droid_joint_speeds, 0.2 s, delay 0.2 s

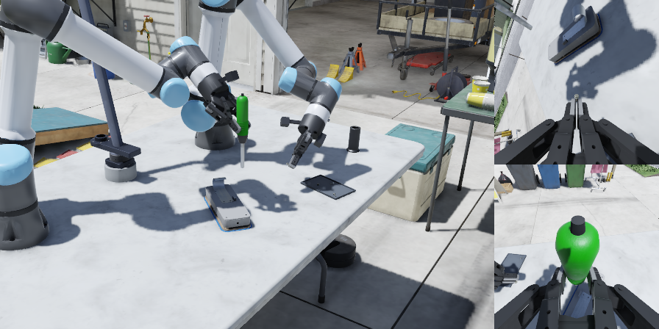R joints 55 13 111 155 135 50, 431 41 262, 79 -12 -60, -15 -99 1, 31. L joints -19 8 130 117 43 5, 498 245 102, 1 -77 -64, -54 53 -65, 2. Camera 1243 -1134 758, -51 76 -40, 83 56 2

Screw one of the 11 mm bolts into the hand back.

[0.00, 0.00, 0.00, 0.00, 0.00, 0.00, 0.75, 0.00, 0.05, 0.12, 0.14, -0.18, 0.69, 1.00]
